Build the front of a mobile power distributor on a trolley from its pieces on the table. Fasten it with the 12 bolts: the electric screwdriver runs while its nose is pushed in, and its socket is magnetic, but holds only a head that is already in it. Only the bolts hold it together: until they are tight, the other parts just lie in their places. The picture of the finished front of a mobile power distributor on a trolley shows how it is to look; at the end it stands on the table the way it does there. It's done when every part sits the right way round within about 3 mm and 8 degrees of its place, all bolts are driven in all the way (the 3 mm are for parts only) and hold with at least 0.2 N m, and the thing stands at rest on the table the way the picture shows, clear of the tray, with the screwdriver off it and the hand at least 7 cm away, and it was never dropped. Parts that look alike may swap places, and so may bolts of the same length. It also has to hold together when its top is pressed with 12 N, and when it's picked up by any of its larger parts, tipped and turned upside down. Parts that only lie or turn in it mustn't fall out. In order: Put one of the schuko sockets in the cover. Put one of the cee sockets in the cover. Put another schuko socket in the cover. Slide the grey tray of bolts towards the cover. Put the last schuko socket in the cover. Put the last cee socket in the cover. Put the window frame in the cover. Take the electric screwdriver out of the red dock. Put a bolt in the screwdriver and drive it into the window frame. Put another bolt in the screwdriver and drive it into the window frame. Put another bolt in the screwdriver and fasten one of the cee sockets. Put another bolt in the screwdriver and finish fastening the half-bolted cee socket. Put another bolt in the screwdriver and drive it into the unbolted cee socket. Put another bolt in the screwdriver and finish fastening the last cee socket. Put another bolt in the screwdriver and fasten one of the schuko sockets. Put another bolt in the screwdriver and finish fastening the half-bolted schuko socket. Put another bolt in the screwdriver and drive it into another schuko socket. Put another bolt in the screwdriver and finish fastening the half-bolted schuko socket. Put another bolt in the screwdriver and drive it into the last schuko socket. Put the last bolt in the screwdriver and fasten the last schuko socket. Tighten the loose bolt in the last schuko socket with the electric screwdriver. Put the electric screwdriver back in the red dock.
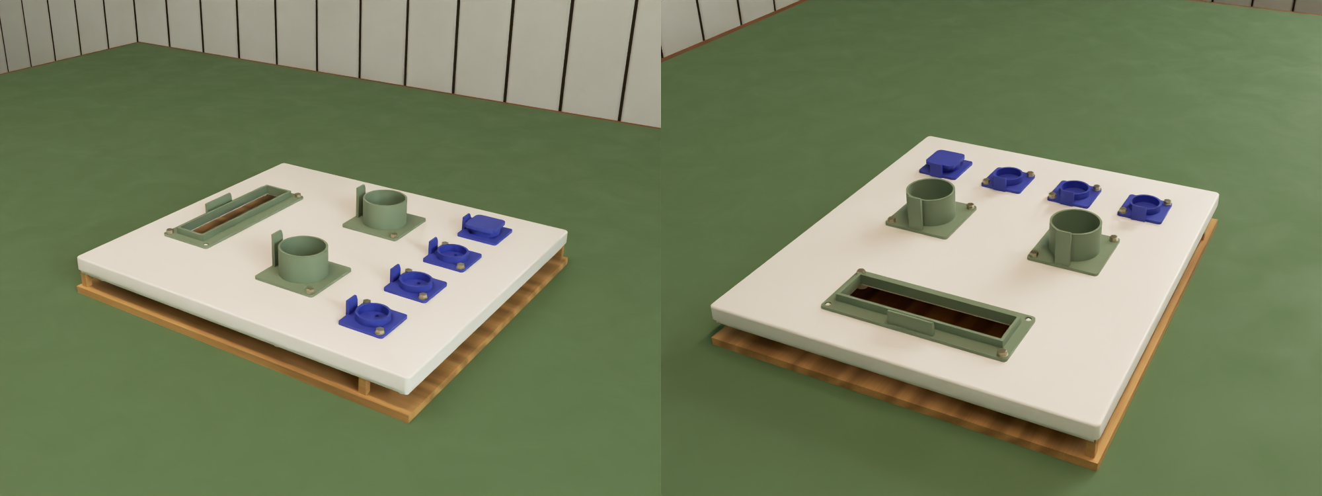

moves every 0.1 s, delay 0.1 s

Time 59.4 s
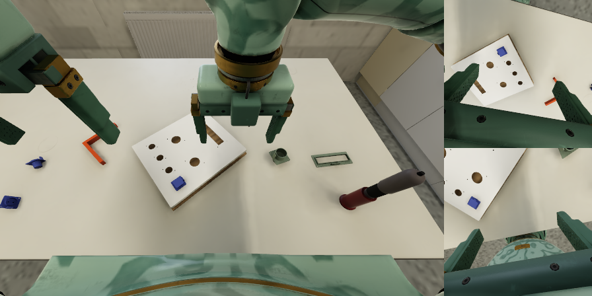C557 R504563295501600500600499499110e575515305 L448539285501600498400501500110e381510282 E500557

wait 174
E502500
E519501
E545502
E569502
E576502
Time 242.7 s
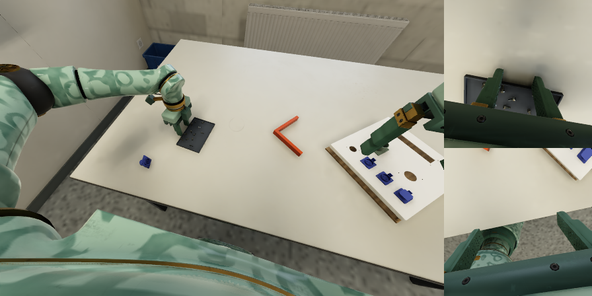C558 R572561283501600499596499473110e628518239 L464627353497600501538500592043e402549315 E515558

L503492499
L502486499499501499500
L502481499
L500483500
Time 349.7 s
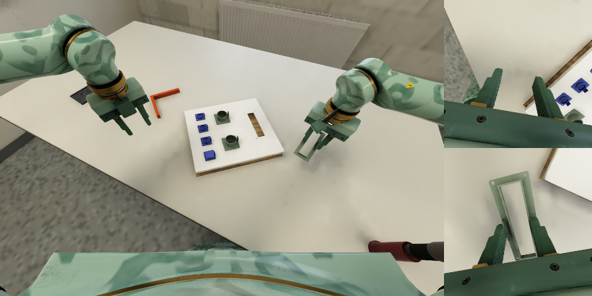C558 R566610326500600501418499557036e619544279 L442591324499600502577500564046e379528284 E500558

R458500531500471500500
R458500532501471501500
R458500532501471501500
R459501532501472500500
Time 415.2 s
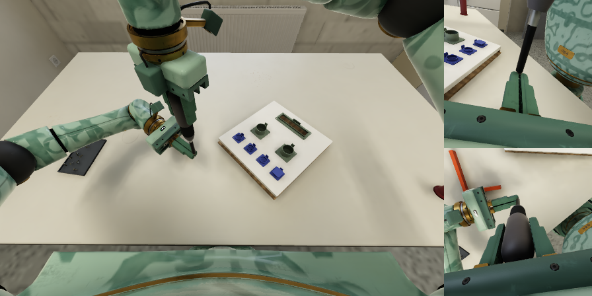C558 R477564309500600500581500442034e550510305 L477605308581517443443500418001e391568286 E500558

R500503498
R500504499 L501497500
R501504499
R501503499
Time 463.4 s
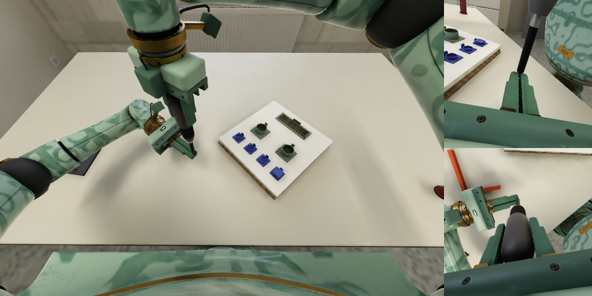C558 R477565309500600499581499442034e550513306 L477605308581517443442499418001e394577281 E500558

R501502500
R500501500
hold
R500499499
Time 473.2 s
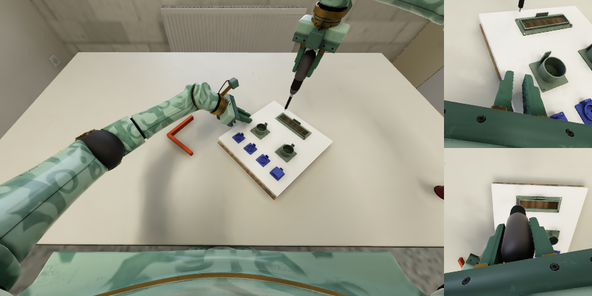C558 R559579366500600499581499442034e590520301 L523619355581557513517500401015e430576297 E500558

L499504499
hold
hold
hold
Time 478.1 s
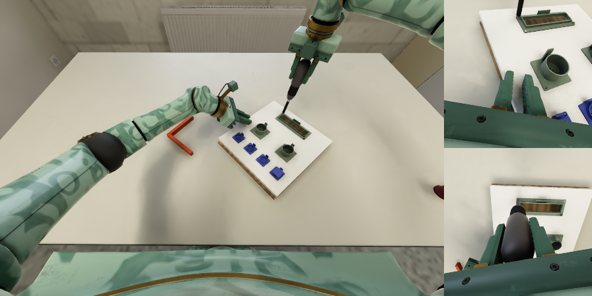C558 R558584367501600499581499442034e590522302 L523620355581557514517500401015e430577297 E500558

R500504499
hold
R501504499
hold
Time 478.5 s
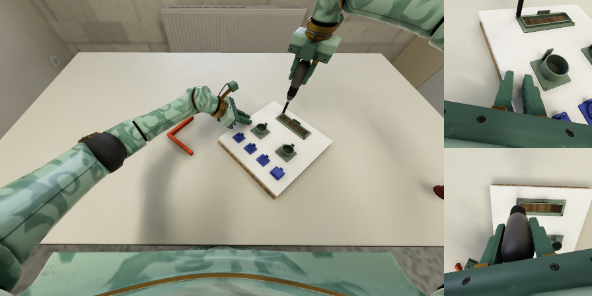C558 R558584367501600499581499442034e591523302 L523620355581557514517500401015e430577297 E500558

R501504500
R500504501
hold
R500503500
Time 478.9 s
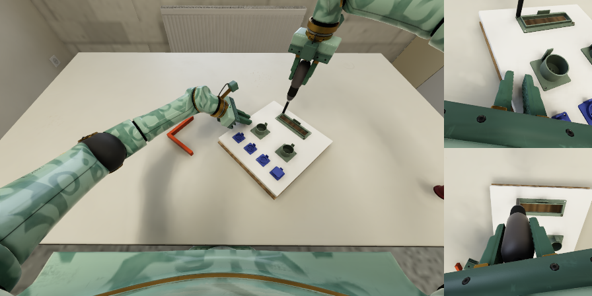C558 R558584367501600499581499442034e590523302 L523620355581557514517500401015e430577297 E500558

R500503499
hold
R500501500
R500500500
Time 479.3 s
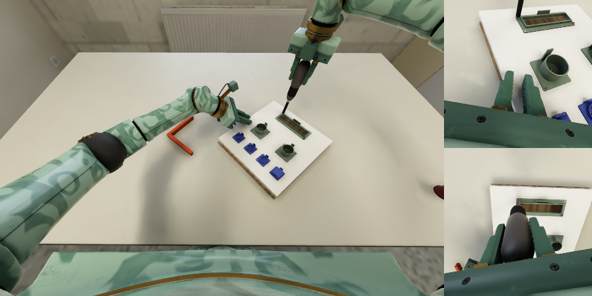C558 R558584367501600499581499442034e590523302 L523620355581557514517500401015e430577297 E500558

R500500499
hold
hold
R499501500
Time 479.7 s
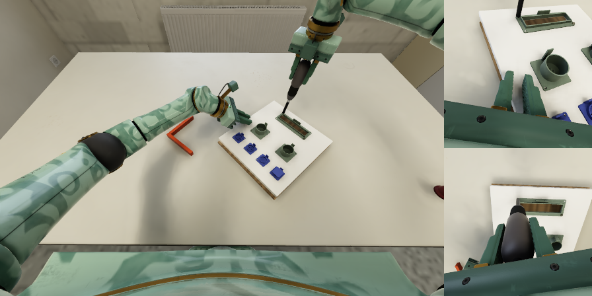C558 R558584367501600499581499442034e591522302 L523620355581557514517500401015e430577297 E500558

hold
hold
hold
hold
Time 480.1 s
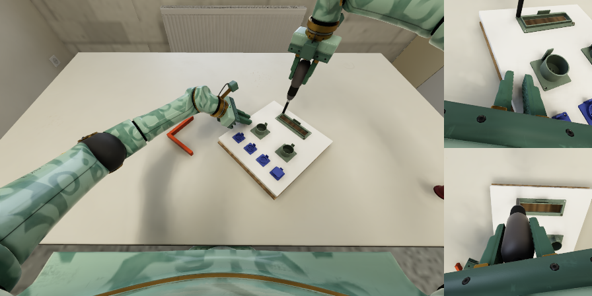C558 R558584367501600499581499442034e590522302 L523620355581557514517500401015e430577297 E500558

hold
R500503499 L499504500
L499505500
R500504500 L499506499
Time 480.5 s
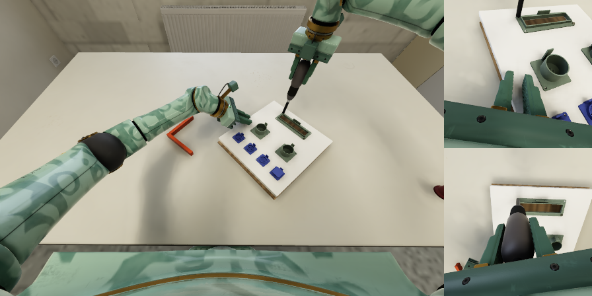C558 R558584367501600500581499442034e591523302 L523620355581557514517500401015e430577297 E500558

hold
R500504500 L499507500
R500505500
hold
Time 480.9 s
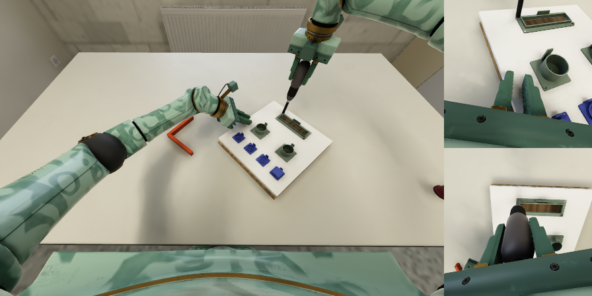C558 R558584367501600499581499442034e591523302 L523620355582556514517500401015e430577297 E500558

hold
R500504500
R500505500
hold
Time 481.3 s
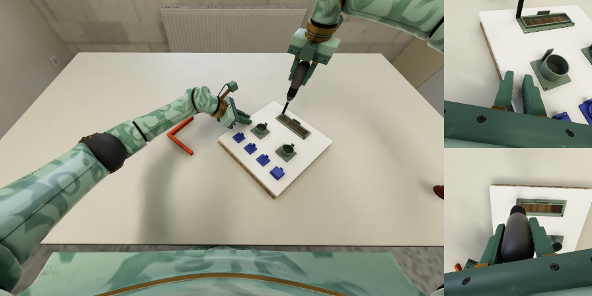C558 R558585367501600499581499442034e591523302 L523620355582556514517500401015e430577297 E500558

R500505500
hold
R500505500
hold
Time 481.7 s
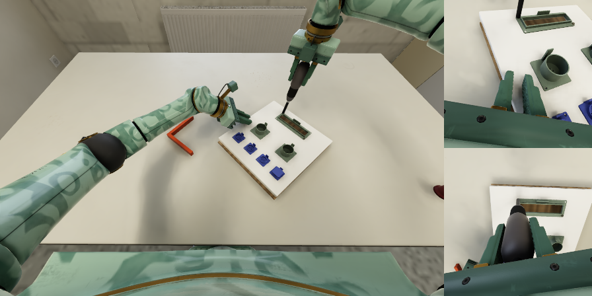C558 R558585367501600500581499442034e591523302 L523620355582556514517500401015e430577297 E500558

R500505500
hold
R500505500
hold
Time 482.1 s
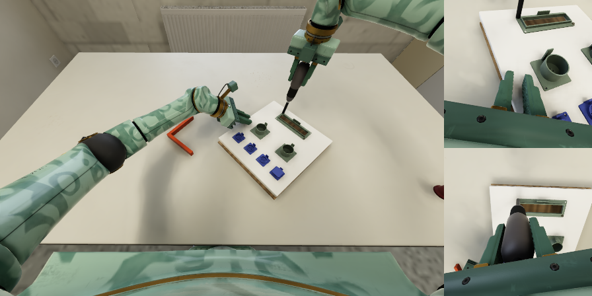C558 R558585367501600500582499442034e591523302 L523620355582556514517500401015e430577298 E500558

hold
hold
hold
Re500498500 Le499493504
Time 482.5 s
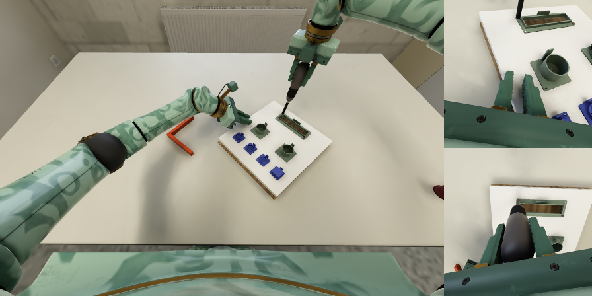C558 R558585367501600500581499442034e591523302 L523620355582556514517500401015e430577298 E500558

hold
L499508500
hold
hold
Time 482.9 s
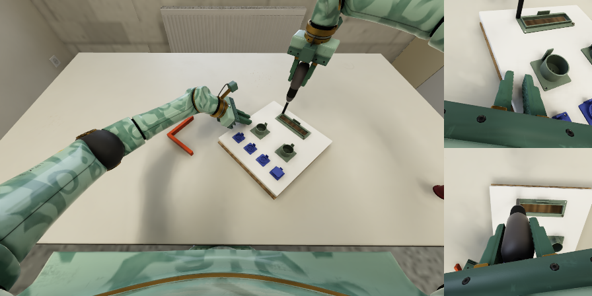C558 R558585367501600500581499442034e590522302 L523620355582556514517500401015e430575299 E500558

hold
hold
hold
hold
hold
hold
hold
hold
hold
hold
hold
hold
R500505500
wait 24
R500503500
R500501500
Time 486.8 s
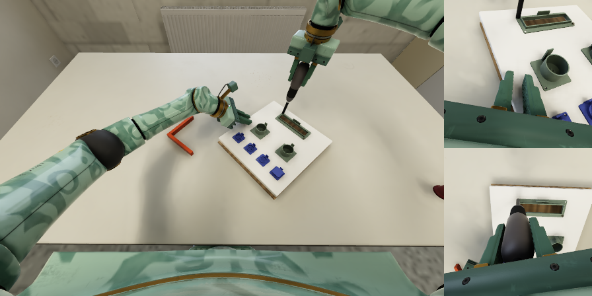C558 R558585367501600500581499442034e590522302 L523620355582556514517500401015e430575299 E500558

R500499500
R500496500
R500493500 L498506499
R500490500 L496504499
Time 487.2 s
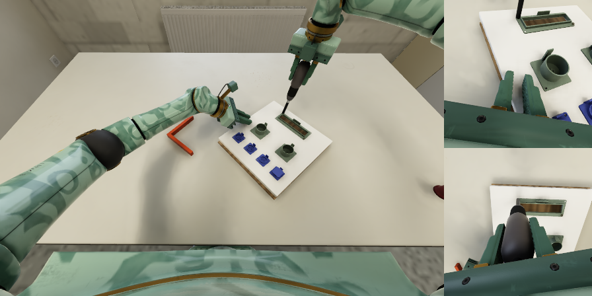C558 R558584367501600499581499442034e590521302 L523620355582556514517500401015e429575298 E500558

R499489499 L493499498499500502500
R499492499 L489493497499499502496
R500495500 L482483495496497502500
L475477492492495502500
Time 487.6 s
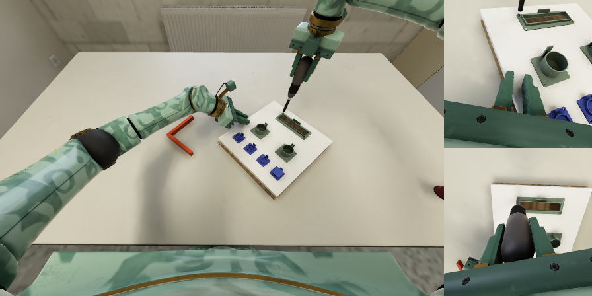C558 R558581366500600499581499442034e590520301 L519618354580558514518499402011e423573298 E500558

L467475489487491502500
L460476487482486503500
L456479485478483505500
L453483483476480505500
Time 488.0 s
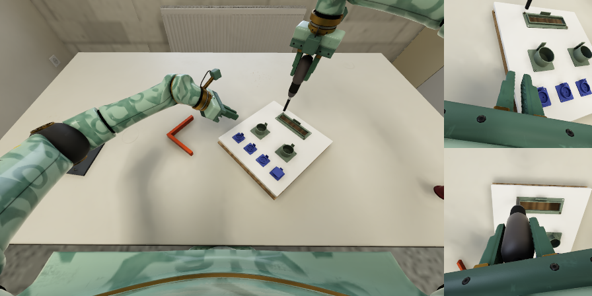C558 R558580367500600499581499442034e590520301 L504607349576564515535480409011e407566297 E500558

R500498499 L450488482475478506500
L448494482475477506500
L447498482475475506500
L447500481476474506500
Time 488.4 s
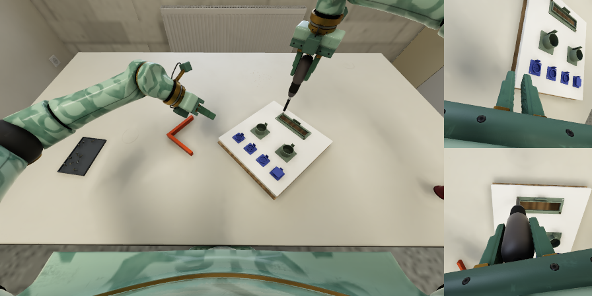C558 R558580367500600499581499442034e590520301 L484601340565575514564455438011e391559290 E500558

L446501481477473507500
L446501481478473507500
L446501482479472507500
L445502482480471507500
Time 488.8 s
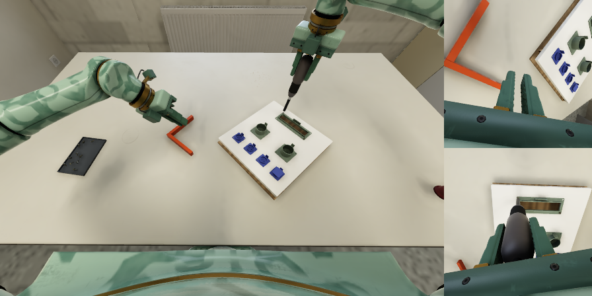C558 R558580367500600499581499442034e590520301 L462600333553584512585449485011e378554280 E500558

L445502481481470508500
L446502480482469508500
L446502481484469508500
L445502481485468508500
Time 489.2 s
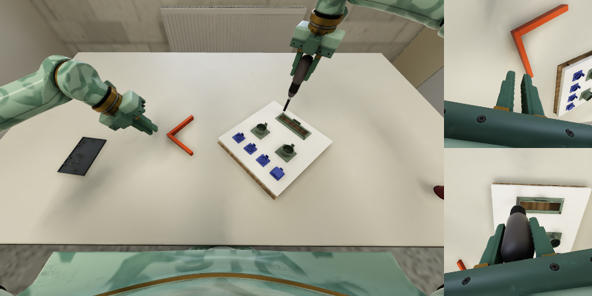C558 R558580367500600499581499442034e590520301 L441600326538592509585461536011e369548268 E500558

L445501481486467508500
L446501481488467509500
L446502482489468509500
L446503482490467509500
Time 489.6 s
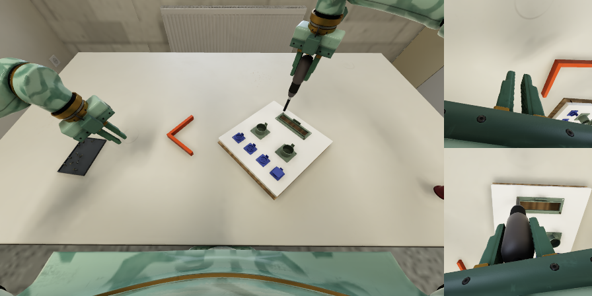C558 R558580367500600499581499442034e590520301 L419601321523597506560481578011e363543256 E500558

L447508482491467509500
L449513482493468509500
L453519483495470508500
L457524485496473508500
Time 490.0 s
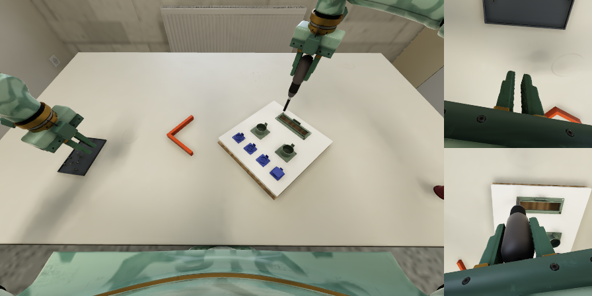C558 R558580367500600499581499442034e590520301 L396606315509600503517496598011e360539246 E500558

L465527487497478507500
L474527490498483505500
L483523493499489504500
L491518496499495502500
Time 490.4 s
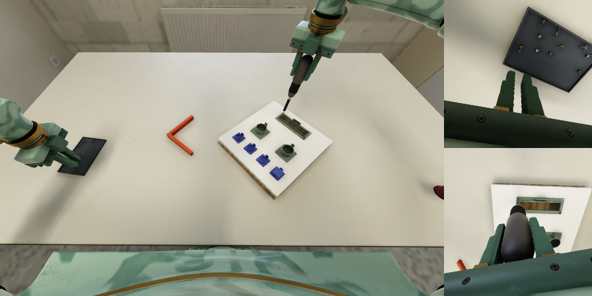C558 R558580367500600499581499442034e590520301 L382618312500600500487500599011e360540243 E500558

L497511498500498501500
hold
L500500499
hold
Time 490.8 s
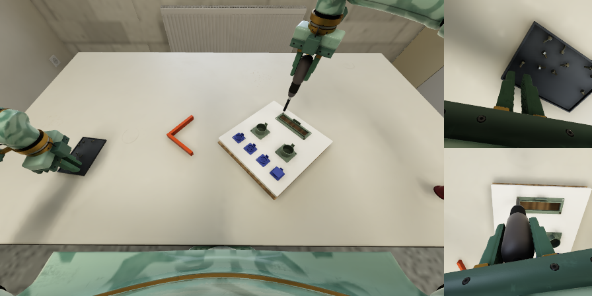C558 R558580367500600499581499442034e590520301 L381622312498600500484500599011e360540244 E500558

hold
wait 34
L500500500500501500500
L497500499500504500500
L493502499500507500500
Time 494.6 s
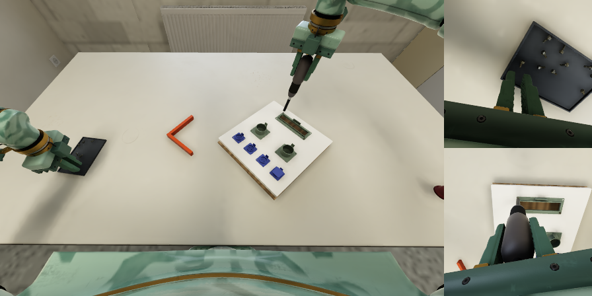C558 R558580367500600499581499442034e590520301 L380622312498600500487500599011e360540244 E500558

L491503499500508500500
L492504499500509500500
L494505498500507500500
L496505499500504500500
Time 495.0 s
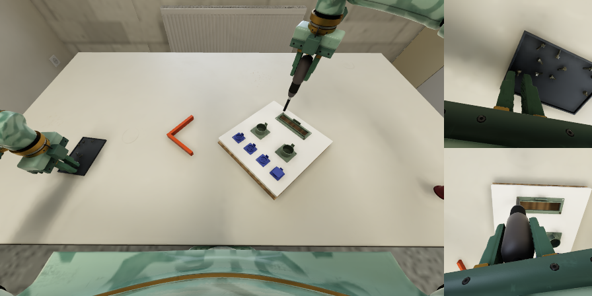C558 R558580367500600499581499442034e590520301 L377624311499600500499500600011e360541244 E500558

L498504499
L500503499
hold
hold
L500501500500500500496
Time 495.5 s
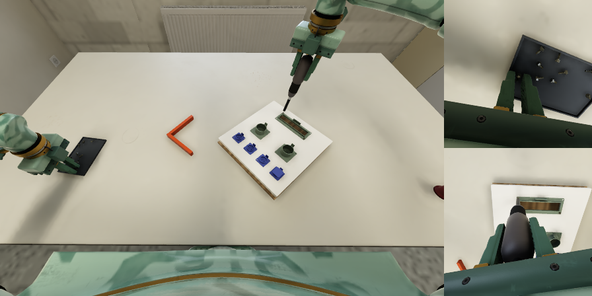C558 R558580367500600499581499442034e590520301 L377625311498600500500500600011e360541244 E500558

hold
L500502501
hold
hold
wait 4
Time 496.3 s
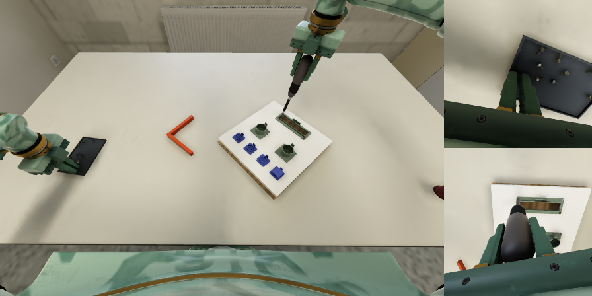C558 R558580367500600499581499442034e590520301 L377625311498600499500501600006e360541244 E500558

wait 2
L501501501
L503501503
L504501504
L505502505
hold
L501501501500500500504
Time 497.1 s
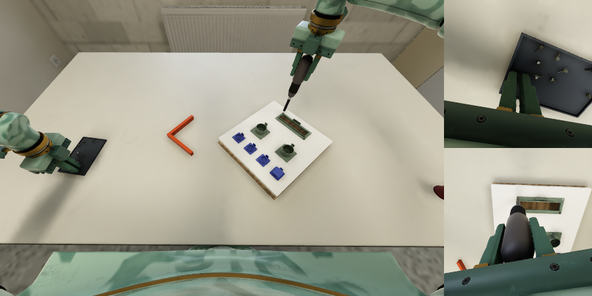C558 R558580367500600499581499442034e590520301 L378626312498600499500501600006e360542245 E500558

L500500500
hold
hold
L502500499
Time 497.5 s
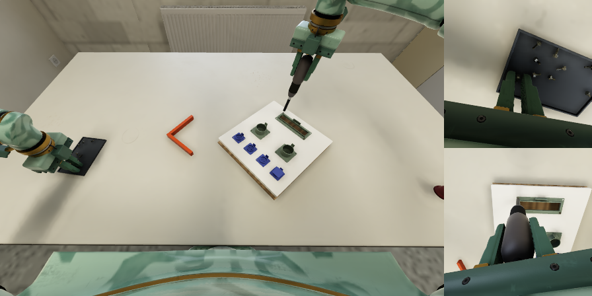C558 R558580367500600499581499442034e590520301 L378626312498600499500501600010e360542245 E500558

L503500499
L504501500
L504501500
L504500499
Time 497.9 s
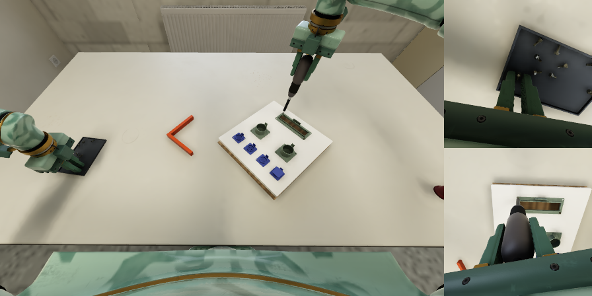C558 R558580367500600499581499442034e590520301 L379626312498600499500501600010e360543246 E500558

hold
hold
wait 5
L500500499500500500496
hold
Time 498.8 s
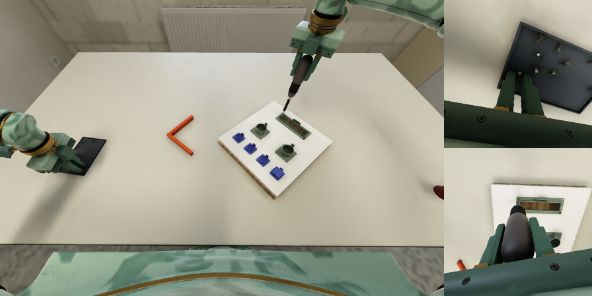C558 R558580367500600499581499442034e590520301 L380626312498600499500501600010e360543246 E500558

hold
hold
hold
hold
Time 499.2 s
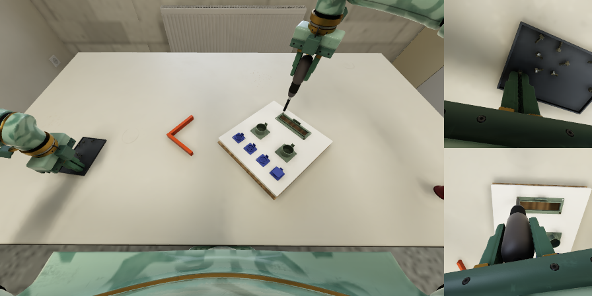C558 R558580367500600499581499442034e590520301 L380626312498600499500501600003e360543246 E500558

L499500500
hold
L498500499
L498501499
L498501499
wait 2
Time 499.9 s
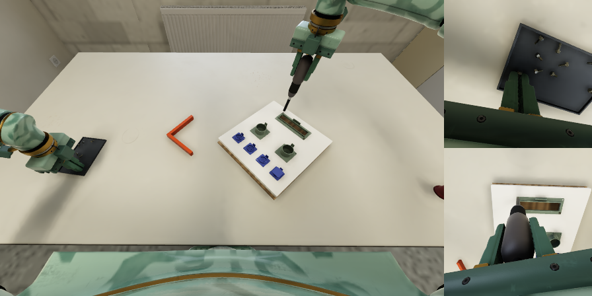C558 R558580367500600499581499442034e590520301 L380626312498600499500501600003e360542246 E500558

L499501499500500500495
hold
L499501499
hold
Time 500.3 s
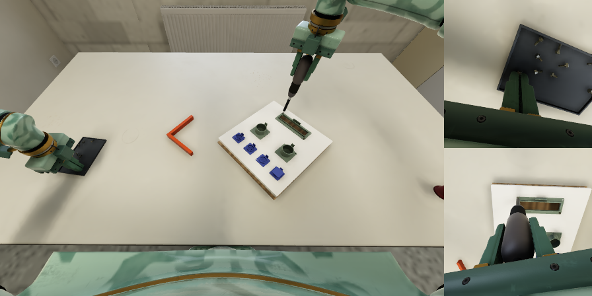C558 R558580367500600499581499442034e590520301 L379626312498600499500501600001e360542246 E500558

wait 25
L500499500500501500500
L503492500500504499500
L508482500499508497500
L515472499498514495500
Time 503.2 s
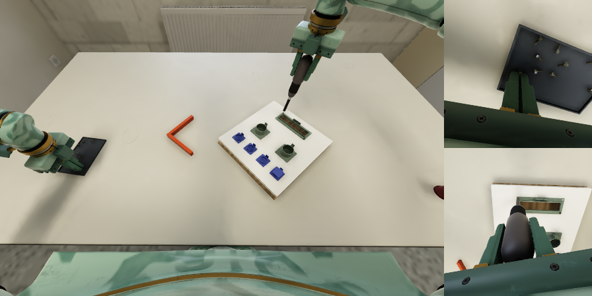C558 R558580367501600499581499442034e590520301 L381624312499600499504501600001e360541245 E500558

L521466499497521492500
L528463499496528489500
R499497499 L533463500497534487500
R496491497 L536467501498537485500
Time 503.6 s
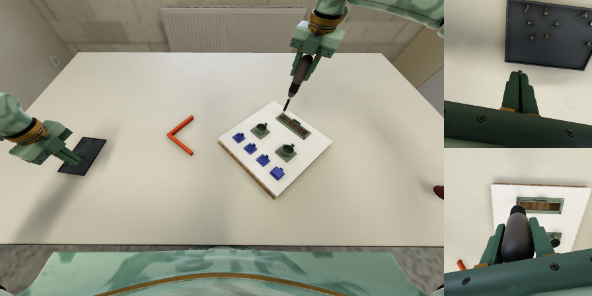C558 R558580367501600499581499442034e590519301 L391609310511599493538502592001e360540247 E500558

R492483493 L536474503499538483500e504501520
R485477488 L536483506501539481500
R478474483 L537489508503539479500
R470475477 L538495509505538478500
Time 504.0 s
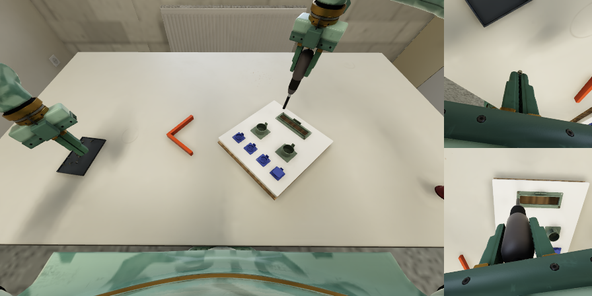C558 R553573363501600499581499442034e590514300 L405597310528594482581486556001e363541256 E500558

R464479472 L538497509507537477500
R461485470 L539497509509536476500
R459490469 L541497508511535474500
R457494469 L542497506513534473500
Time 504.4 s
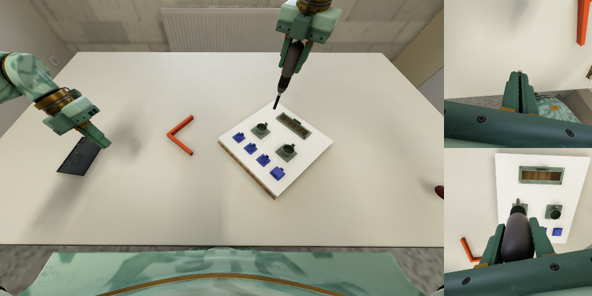C558 R538565351501600499581499442034e588509299 L420596312546583470588453504001e368546268 E500558

R457497468 L542497503514532472500
R457496468 L543497502515530471500
R457494467 L544496501517528470500
R458492467 L544496498518526469500
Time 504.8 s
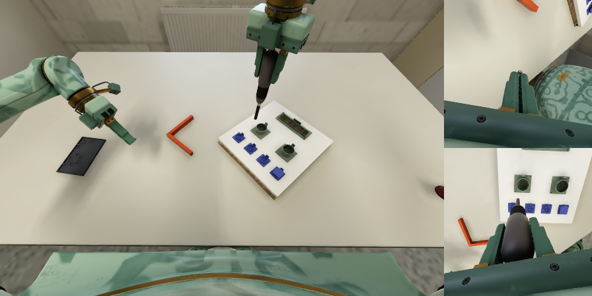C558 R519564338501600499581499442034e581508301 L436595314562567460551426456001e375552276 E500558

R458491468 L543497496519525468500
R458489468 L542499495521523468500
R458488469 L541501493522520467500
R458488469 L540504491522518466500
